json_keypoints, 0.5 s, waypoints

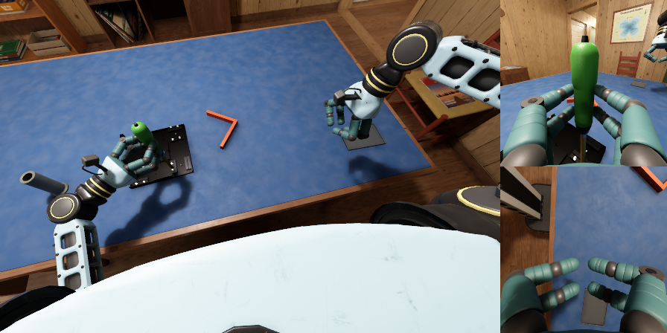R 367 -303 951, -3 26 -97, 99 11 0, 9, tips 19 -13 109, 19 13 109, -19 13 109, -19 -13 109. L 445 183 933, 63 -77 1, -77 -63 1, 22, tips 19 20 130, 19 -18 130, -19 -19 130, -19 20 131. Base. Camera 113 -14 1369, 43 -10 -90, -22 -97 0
{"right": {"points": [370.1, -333.9, 1067.3, 352.5, -304.4, 951.4, 381.6, -301.3, 951.5], "thumb": [18.6, -12.6, 108.7], "index": [18.6, 12.9, 109.0], "middle": [-18.6, 12.9, 109.1], "ring": [-18.6, -12.9, 109.0]}, "left": {"points": [368.9, 275.7, 930.9, 428.7, 169.6, 932.7, 461.2, 196.1, 932.5], "thumb": [18.6, 19.6, 130.0], "index": [18.6, -18.5, 130.3], "middle": [-18.6, -18.6, 130.4], "ring": [-18.6, 19.5, 130.7]}, "base": [0.0, 0.0, 0.000]}

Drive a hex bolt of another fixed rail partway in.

{"right": {"points": [369.6, -334.1, 1067.1, 352.1, -304.6, 951.2, 381.1, -301.5, 951.2], "thumb": [18.6, -12.3, 108.7], "index": [18.6, 12.3, 109.0], "middle": [-18.6, 13.4, 109.1], "ring": [-18.6, -13.1, 108.6]}, "left": {"points": [448.4, 271.0, 939.1, 513.9, 169.6, 941.1, 534.8, 186.7, 941.0], "thumb": [18.2, -7.6, 116.9], "index": [17.6, 20.0, 106.0], "middle": [-18.6, 22.3, 104.4], "ring": [-18.6, -22.5, 103.7]}, "base": [0.0, -0.2, 0.000]}
